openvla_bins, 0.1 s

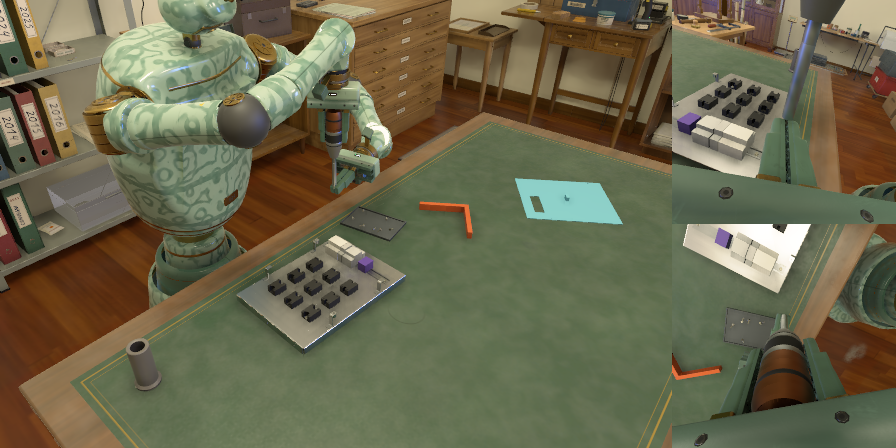R -5 -198 1165, 0 82 57, -100 -5 8, 38. L 1 -88 1254, -52 62 -59, -85 -30 44, 1. Base. Camera 775, -1 -82 -57

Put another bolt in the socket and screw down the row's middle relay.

128 128 128 128 128 128 64 128 129 128 128 127 128 37 128 128 128
